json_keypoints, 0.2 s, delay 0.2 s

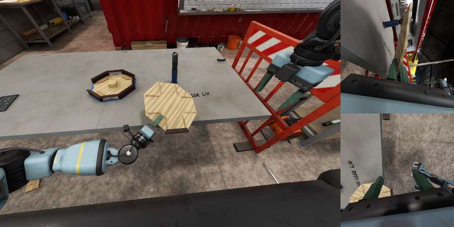R 451 -368 258, 0 0 -100, -96 -29 0, 79. L 529 12 84, 80 -60 -1, -23 -32 92, 4. Base. Head -5 51. Camera 200 -7 516, 63 -6 -78, -9 -100 0
{"right": {"points": [451.7, -368.0, 377.6, 498.8, -353.8, 257.5, 404.0, -382.6, 257.7]}, "left": {"points": [432.7, 84.1, 84.6, 525.9, 8.3, 94.7, 531.4, 15.9, 72.7]}, "base": [0.0, 0.0, 0.000], "head": [-0.090, 0.888]}

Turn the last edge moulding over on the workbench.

{"right": {"points": [451.7, -368.1, 378.0, 498.8, -353.9, 257.9, 404.0, -382.7, 258.1]}, "left": {"points": [432.4, 83.0, 143.1, 524.2, 5.5, 150.5, 533.0, 17.2, 136.9]}}
